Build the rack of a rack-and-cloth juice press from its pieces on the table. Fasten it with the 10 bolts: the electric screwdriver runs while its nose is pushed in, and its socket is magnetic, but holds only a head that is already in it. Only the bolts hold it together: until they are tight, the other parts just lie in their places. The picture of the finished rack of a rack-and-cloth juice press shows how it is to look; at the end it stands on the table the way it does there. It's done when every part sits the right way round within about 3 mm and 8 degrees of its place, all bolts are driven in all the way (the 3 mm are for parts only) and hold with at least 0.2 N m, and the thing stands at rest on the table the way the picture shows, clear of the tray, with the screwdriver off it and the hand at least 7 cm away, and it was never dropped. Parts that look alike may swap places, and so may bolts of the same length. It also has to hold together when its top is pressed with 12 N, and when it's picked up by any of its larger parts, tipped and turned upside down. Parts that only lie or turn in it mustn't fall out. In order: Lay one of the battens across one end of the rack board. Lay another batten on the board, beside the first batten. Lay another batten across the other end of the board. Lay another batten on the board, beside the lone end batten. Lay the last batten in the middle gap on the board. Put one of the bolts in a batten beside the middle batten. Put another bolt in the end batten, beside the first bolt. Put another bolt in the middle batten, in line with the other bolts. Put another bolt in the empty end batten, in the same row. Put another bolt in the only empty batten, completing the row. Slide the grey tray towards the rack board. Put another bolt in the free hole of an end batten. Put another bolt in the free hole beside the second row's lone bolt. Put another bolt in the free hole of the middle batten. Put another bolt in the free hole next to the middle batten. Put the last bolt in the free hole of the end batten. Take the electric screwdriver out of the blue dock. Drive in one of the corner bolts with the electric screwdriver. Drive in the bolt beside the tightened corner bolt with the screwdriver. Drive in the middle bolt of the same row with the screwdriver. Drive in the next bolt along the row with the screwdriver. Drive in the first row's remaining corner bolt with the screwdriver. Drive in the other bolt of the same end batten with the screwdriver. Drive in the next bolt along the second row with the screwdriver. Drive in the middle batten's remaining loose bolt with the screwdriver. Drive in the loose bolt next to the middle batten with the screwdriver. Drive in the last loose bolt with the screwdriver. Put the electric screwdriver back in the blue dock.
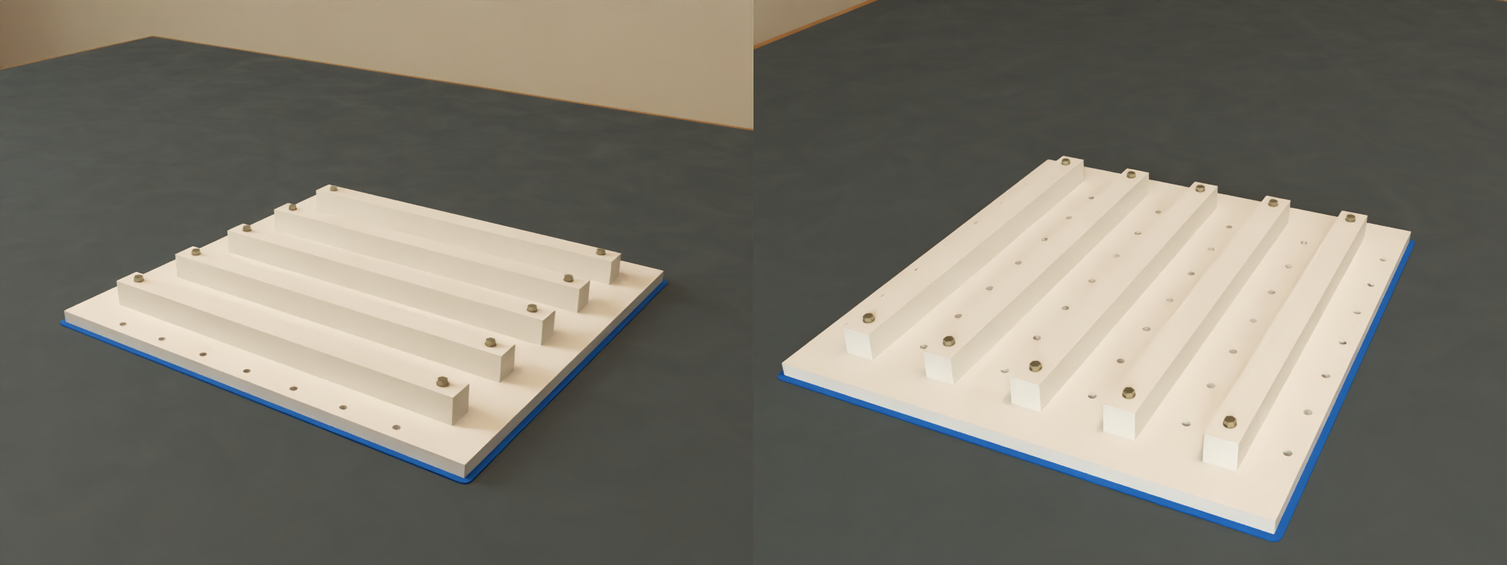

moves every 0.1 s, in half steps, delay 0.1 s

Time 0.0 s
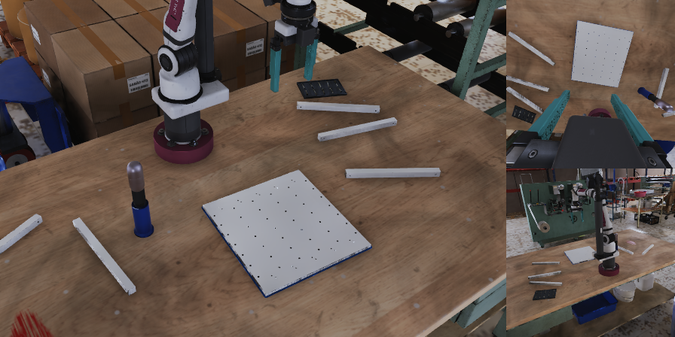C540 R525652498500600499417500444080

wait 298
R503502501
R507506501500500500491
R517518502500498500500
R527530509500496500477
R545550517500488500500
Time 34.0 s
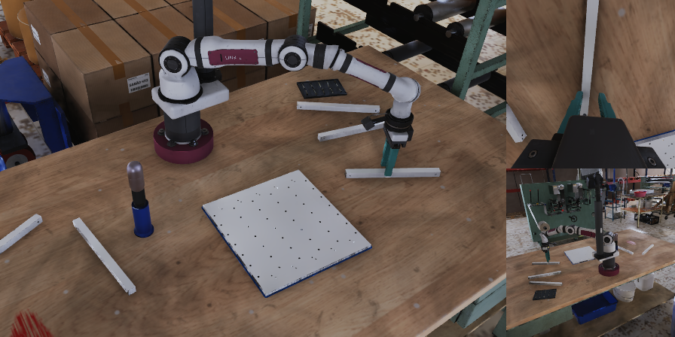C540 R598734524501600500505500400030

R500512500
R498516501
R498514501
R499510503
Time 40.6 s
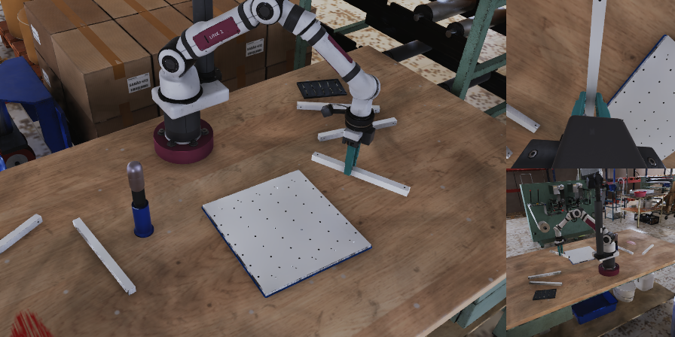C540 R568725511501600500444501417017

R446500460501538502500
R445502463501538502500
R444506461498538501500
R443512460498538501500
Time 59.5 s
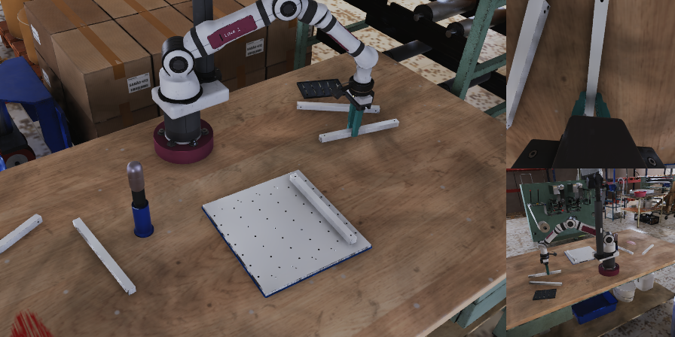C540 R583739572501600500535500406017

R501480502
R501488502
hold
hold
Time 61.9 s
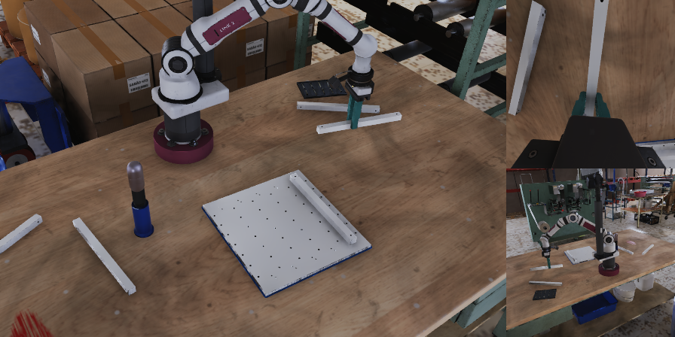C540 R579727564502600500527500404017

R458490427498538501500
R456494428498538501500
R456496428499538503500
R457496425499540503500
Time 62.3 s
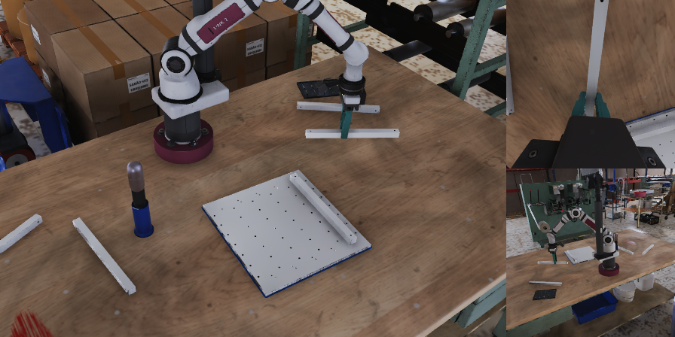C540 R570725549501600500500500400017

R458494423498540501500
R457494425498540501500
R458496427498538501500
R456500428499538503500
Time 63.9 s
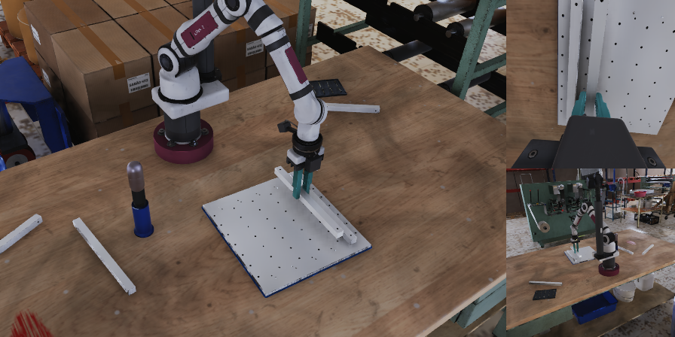C540 R536730491500600500414500449017

R496530493
R499520498
R500512500
hold
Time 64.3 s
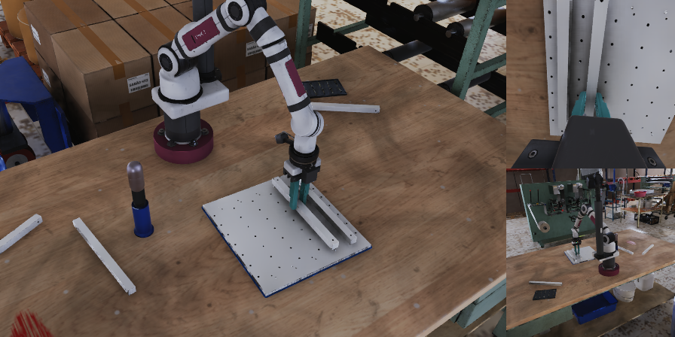C540 R535736489500600499414500449017

hold
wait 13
R501502497500502500500
R500504496
R501506497
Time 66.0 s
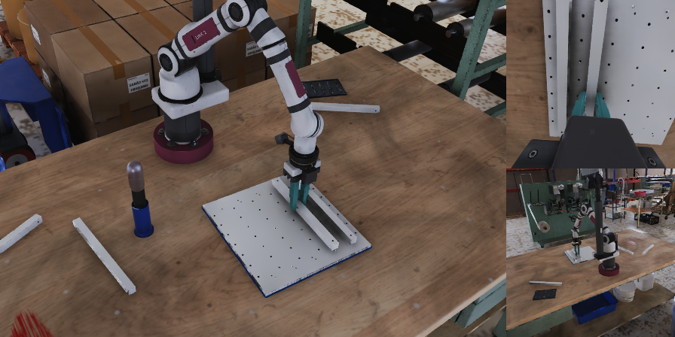C540 R535736489500600499414500449017

R500508500
R500508500
R500506500
R500504500
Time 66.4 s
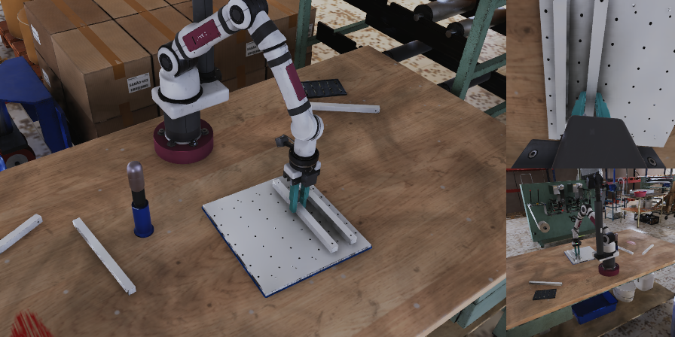C540 R535738489500600499414500450017

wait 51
R500504500500500500514
R500504500500498500513
hold
R500502500500500500500
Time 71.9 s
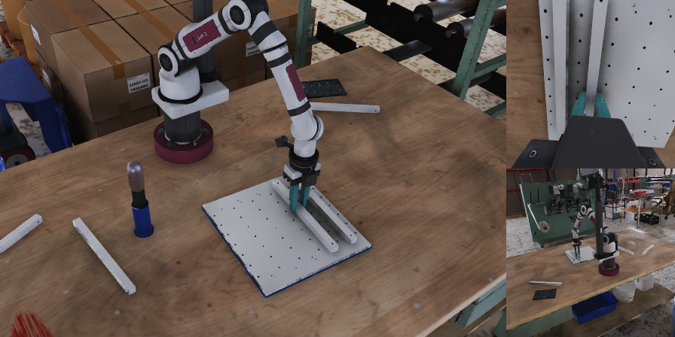C540 R535738489500600499414500450025

R500496500
R498486501
R496470497
R493450490
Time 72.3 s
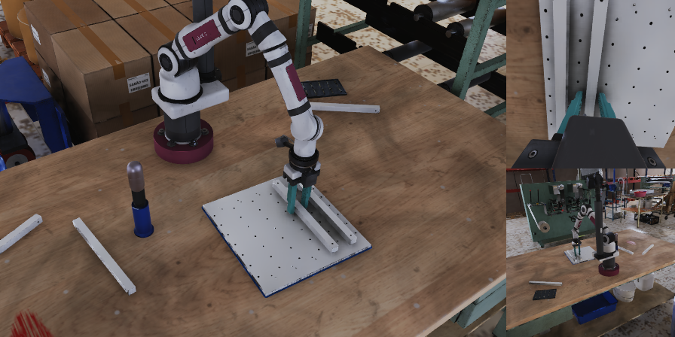C540 R535737489500600499414500450030

R484442474
R472452447
R460470419501498502500
R453484405501496502500
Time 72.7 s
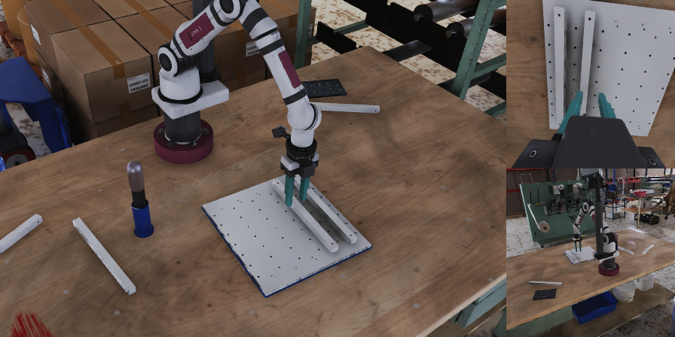C540 R532727484500600499414500450030

R448492399500496500500
R439494399498496501500
R429496402498496501500
R418494412498496501500
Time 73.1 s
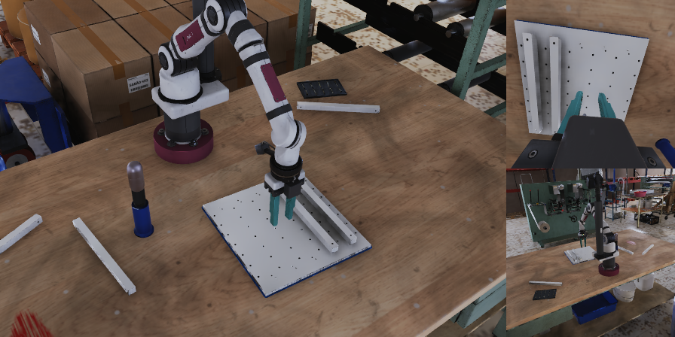C540 R521724464501600500415501447030

R410494423498496501500
R405498434496496502500
R402502445496496502500
R402502454498496501500
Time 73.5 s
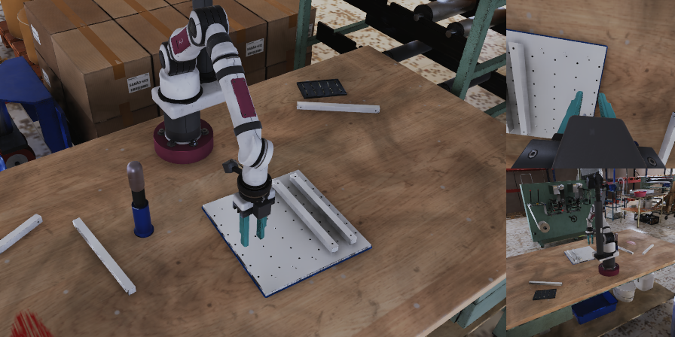C540 R506723449501600501416501445030

R412502465
R431502475499498503500
R442502480
R436504481499496503500
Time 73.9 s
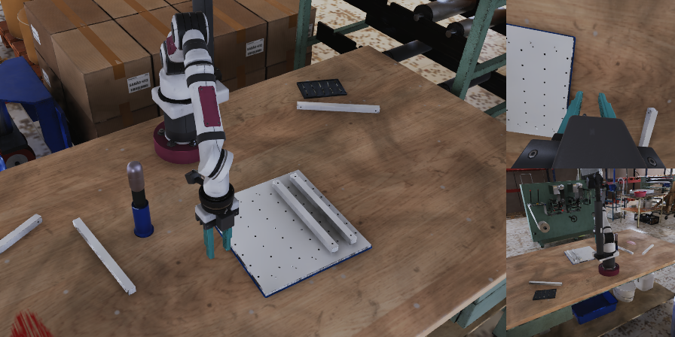C540 R487724440501600500418501443030

R422504480
R402504481498496501500
R391504484
R385504494500496500500
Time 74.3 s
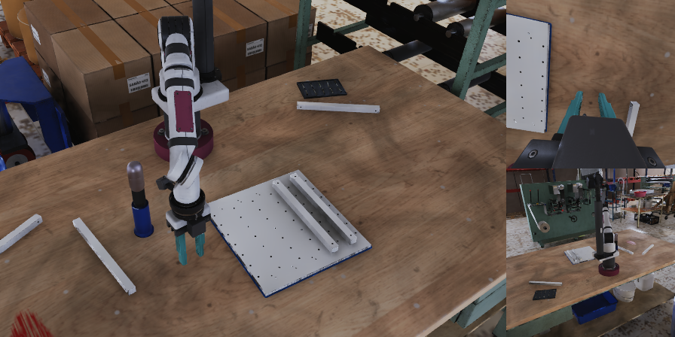C540 R471724436500600500419500441030

R384504506501496502500
R388506518499496503500
R394508530499496503500
R397506544501496502500
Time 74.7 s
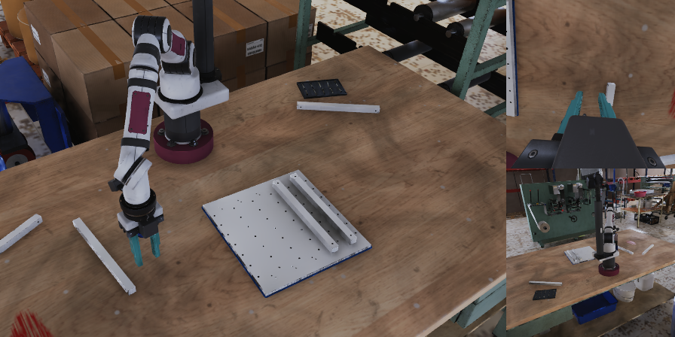C540 R448725437501600499421500439030

R400504554501496502500
R402506559
R410514558501498502500
R426528548
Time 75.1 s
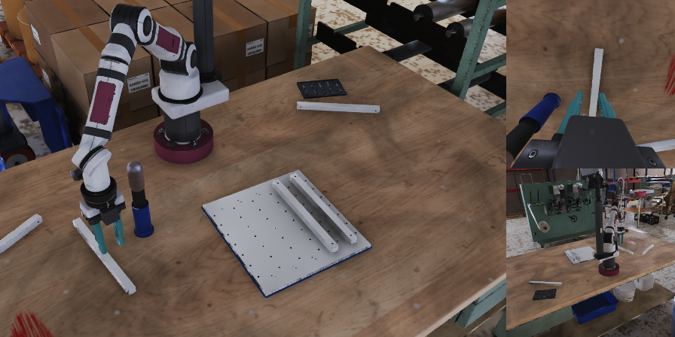C540 R427726447501600499422500437030

R446538535
R470536520
R489528510
R497518504
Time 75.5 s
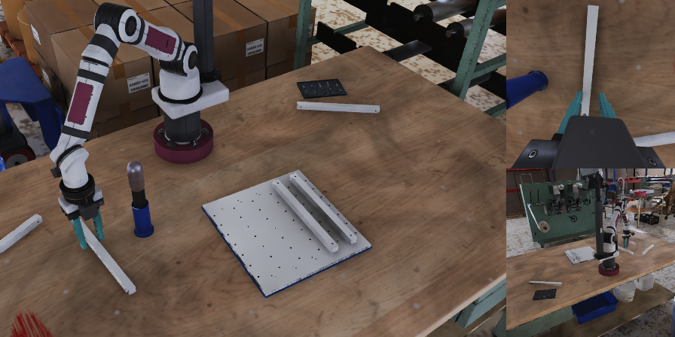C540 R415733454501600499423500437030

R500510500
R500504500
hold
hold
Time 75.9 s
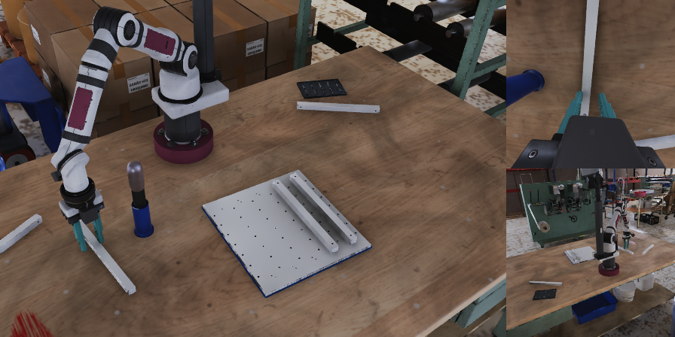C540 R415735454500600500423500437030

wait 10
R499504498
R499506498500498500500
R499510498
R500510500
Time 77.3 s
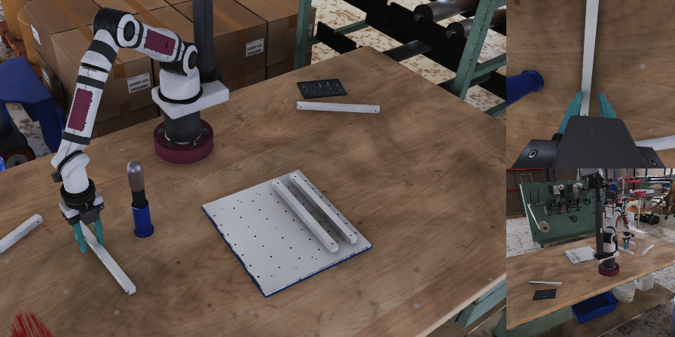C540 R415736454500600500423500436030

R503508501
R505506504
R508508507
R511510508
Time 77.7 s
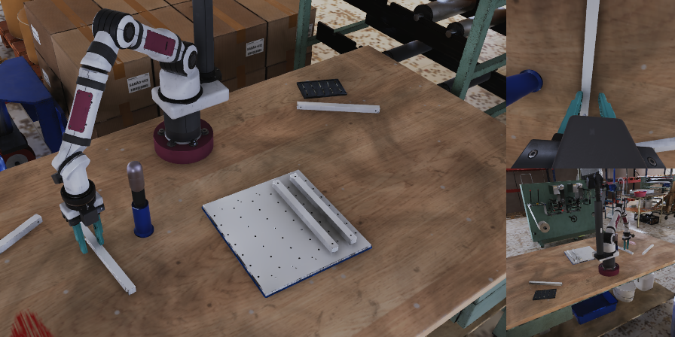C540 R415737454500600500423500436030

R512514510
R511516508
R508518507
R507516505
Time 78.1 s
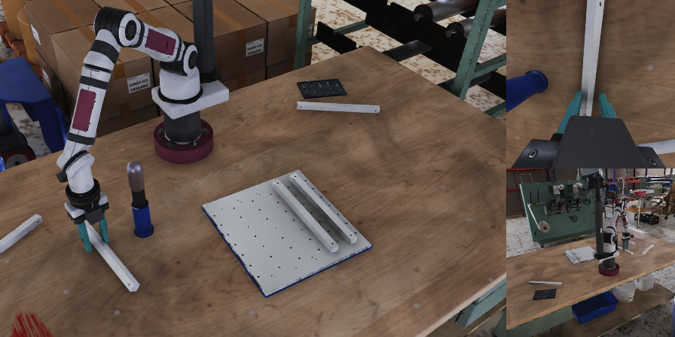C540 R417738456501600500423501436030

R508508507
R508504507
hold
hold
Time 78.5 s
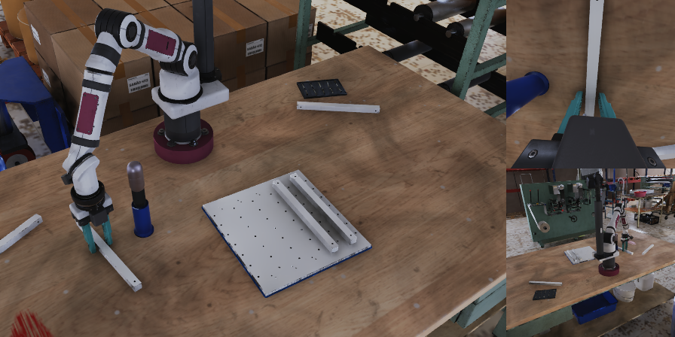C540 R419740458500600500423500436030

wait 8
R500500500500500500470
hold
hold
hold
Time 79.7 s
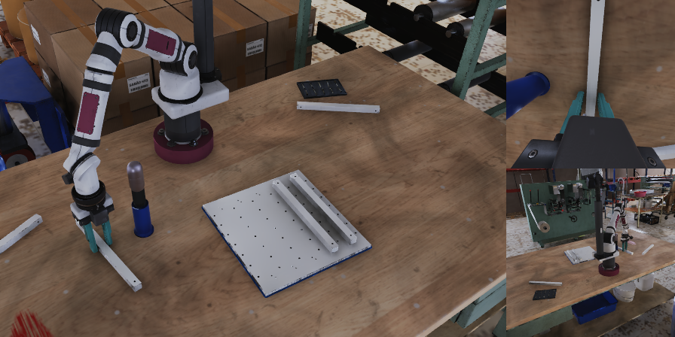C540 R419740458500600500423500436019

hold
R500498500
R500494500
R500486500
R502478499
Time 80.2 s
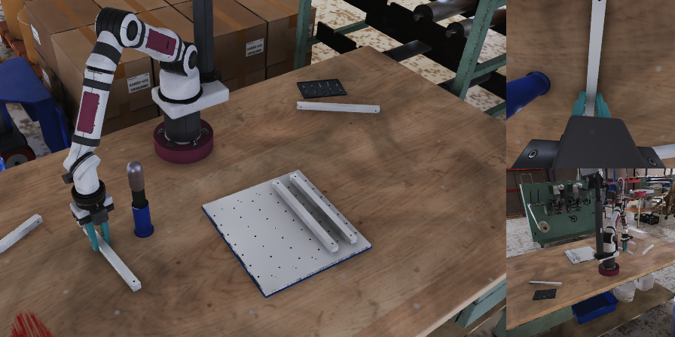C540 R419739458500600500423500436017

R500474500
R500478500
R498486501
hold
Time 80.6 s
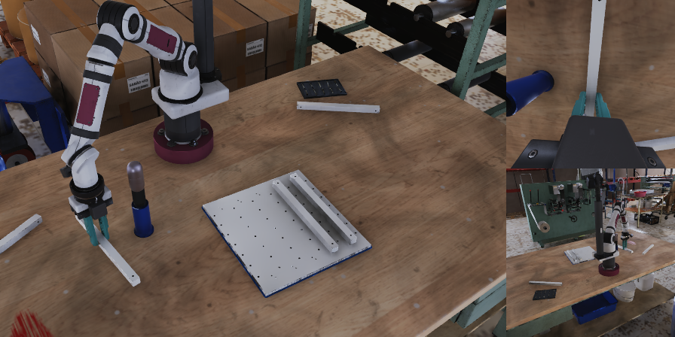C540 R419735458500600500423500436017

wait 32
R500496500
R500490500
R500476500
R502458499
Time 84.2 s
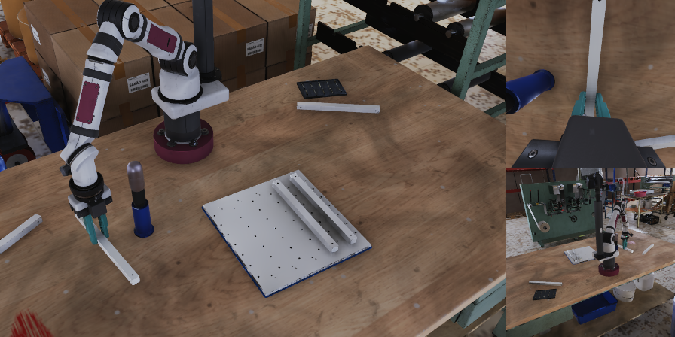C540 R419734458500600500423500436017

R511438487495502503500
R521422471488502504500
R536416457484502504500
R549416450481504503500
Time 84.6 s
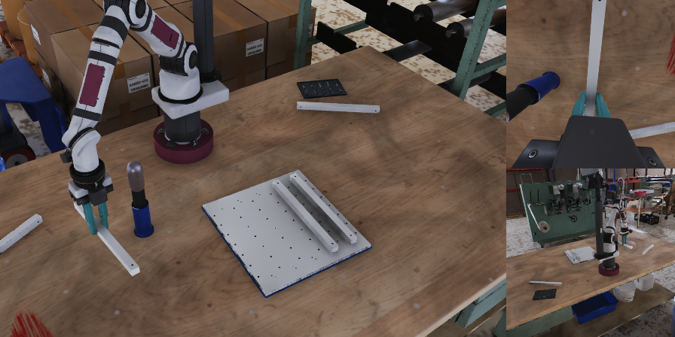C540 R421722455498600496423496437017

R556414451479504502500
R558408454476504501500
R559406463476502501500
R563408470477502499500
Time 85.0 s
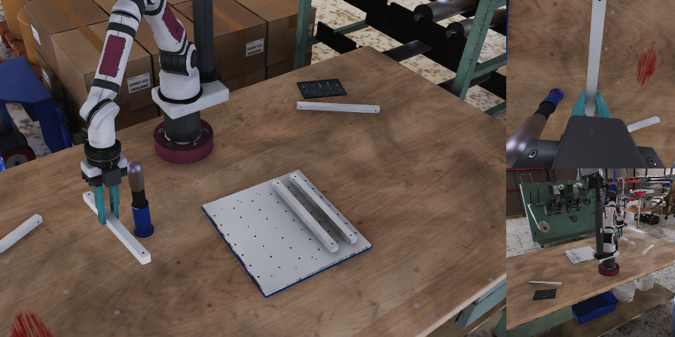C540 R430706447496599483421486440017

R570412479478502496500
R579418486478504493500
R589430494482504491500
R598446499487502489500
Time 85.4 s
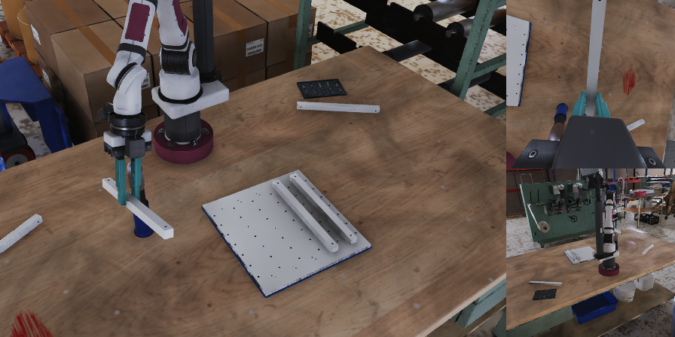C540 R444688441496594467420477445017

R605472507493502486500
R607500515501502484500
R601534522509502486500
R592560529517502489500
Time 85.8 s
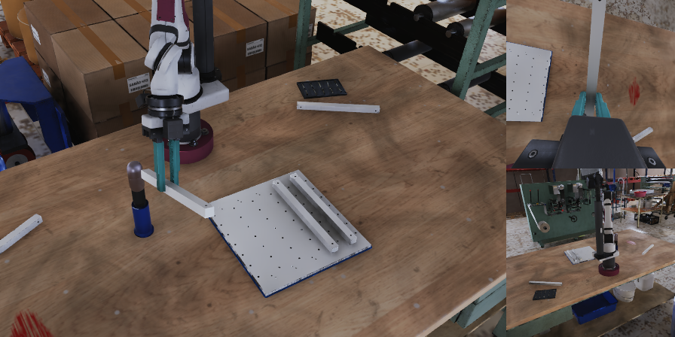C540 R467679442502592460417480449017

R579580536520502492500
R570590540522502495500
R561594545524504499500
R553594549527504500500
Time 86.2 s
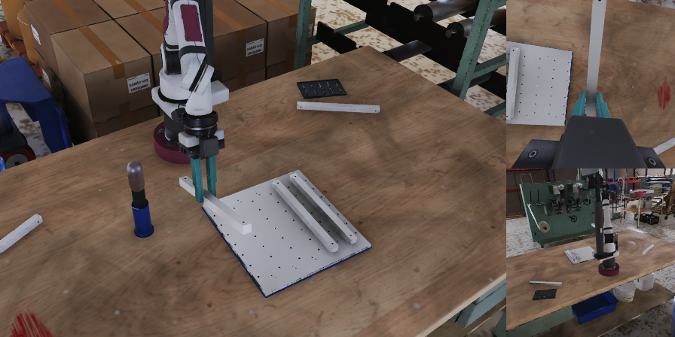C540 R483693449506596472415490449017

R549592556525504501500
R549590560524502503500
R544588563522502504500
R535586563522504504500
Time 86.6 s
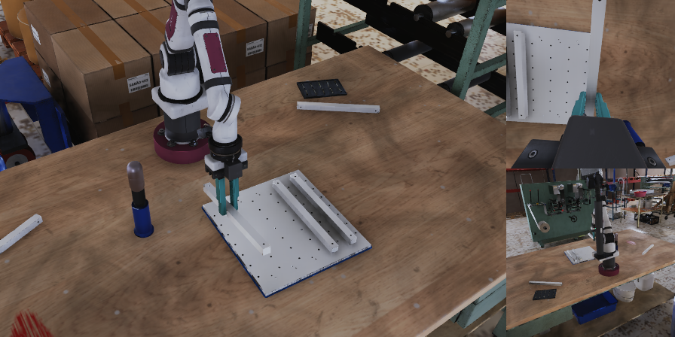C540 R494712460503599488414497450017

R520586548515504503500
R508584525508502503500
R500568509504500500500
R499546503
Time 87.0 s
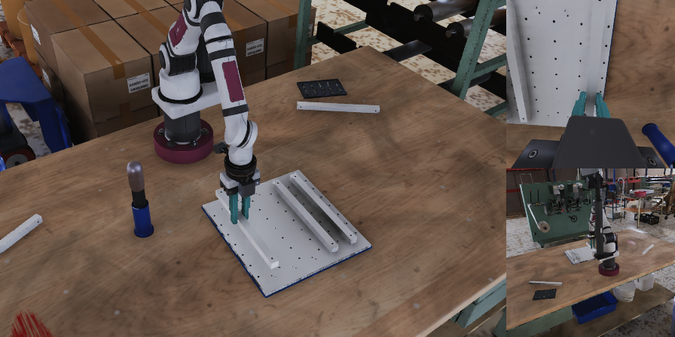C540 R499730469500600500412500452017

R500524500
R500512500
hold
hold
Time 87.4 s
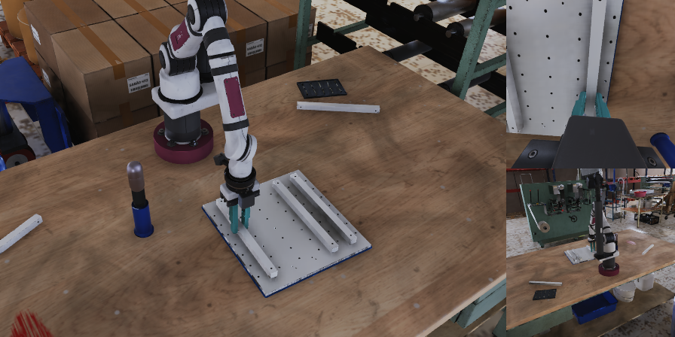C540 R499736469500600501413501451017

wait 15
R502500499
R503504496
R504506495
R503506496497500499500
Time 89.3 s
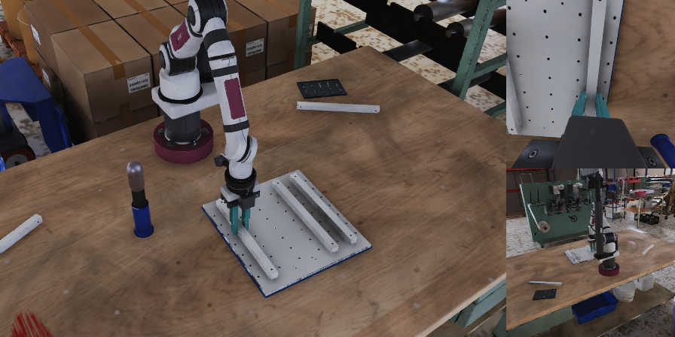C540 R499737469500600501413501451017

R502504499
R500506500
R500506500500500500500
hold
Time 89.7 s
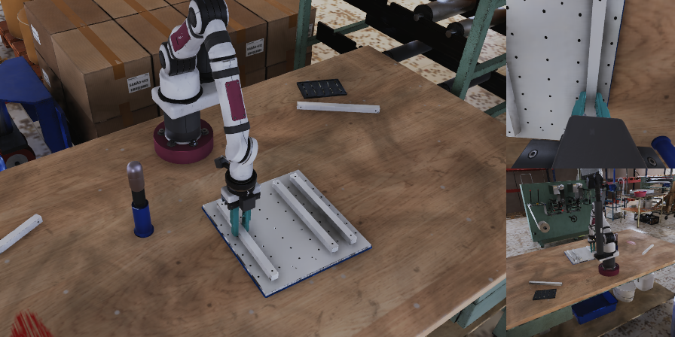C540 R499738469500600500413500451017

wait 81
R500504500500500500515
R500504500500500500513
hold
hold
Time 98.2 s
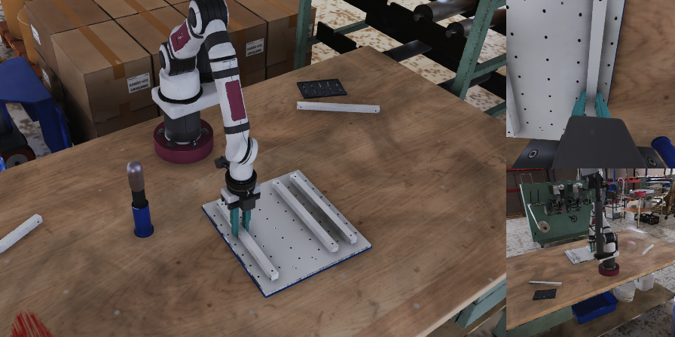C540 R499738469500600500413500451024

hold
hold
R500494500
R500486500
R497472499
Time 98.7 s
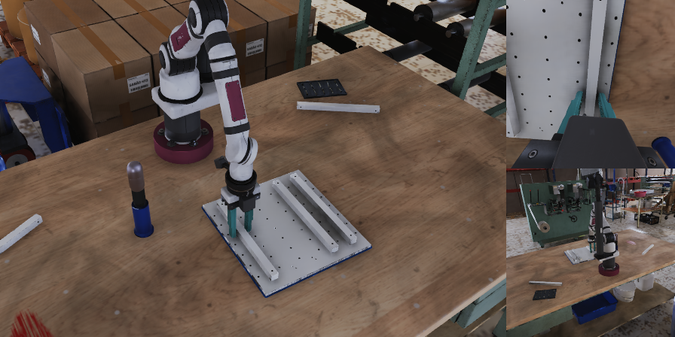C540 R499738469500600500413500451030

R494456497500502500500
R482450487500504500500
R456460467502506499500
R433474449503512501500
